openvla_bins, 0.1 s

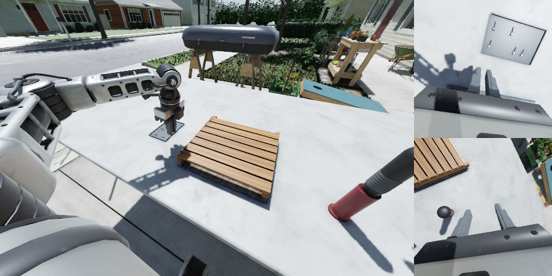R 428 -49 216, 3 20 98, 66 -74 13, 52. L -140 -30 557, -13 72 68, 43 -58 69, 11. Base. Head 28 40. Camera 402, 0 -76 -64

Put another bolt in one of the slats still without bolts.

128 128 128 128 128 128 121 125 124 134 135 118 139 26 128 128 128 128 128
